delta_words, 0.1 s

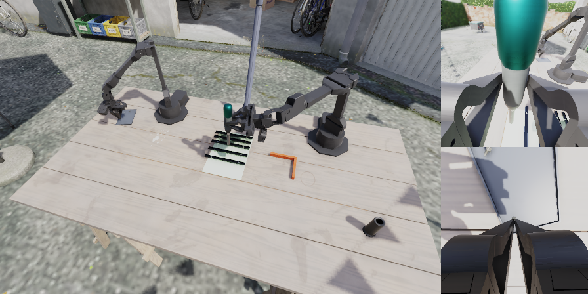R -642 886 1086, 0 100 -2, 98 -1 -22, 2. L 10 592 685, -95 26 16, 17 0 99, 29. Camera 1683, -2 73 68, 100 3 0

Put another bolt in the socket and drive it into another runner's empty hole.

R right 2 up 7 near 32 tipnear 3 cw 3 close 2 L right 0 tipaway 0 close 10
